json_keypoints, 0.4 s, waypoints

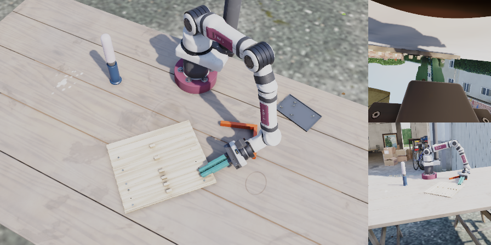R 373 214 23, 70 -61 -38, 65 76 -3, 6. Camera 862 392 1091, -49 -25 -83, -46 89 0
{"arm": {"points": [289.3, 287.1, 67.9, 364.2, 203.9, 23.0, 381.1, 223.5, 22.3]}}

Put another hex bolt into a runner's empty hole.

{"arm": {"points": [289.3, 287.1, 67.8, 359.4, 198.2, 23.0, 386.1, 229.2, 21.9]}}
